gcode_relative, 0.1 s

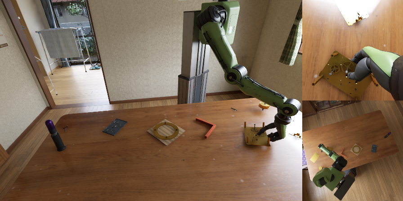R 488 -157 788, -61 -27 -75, 65 38 -66, 20, tips 15 30 124, 24 65 125, 6 64 125, -10 40 66. Base. Camera 625 -1028 1440, -68 53 -51, 64 77 -6

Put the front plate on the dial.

G91 G1 X0.0 Y0.0 Z0.0 A0.0 B0.0 C0.0 S20.2
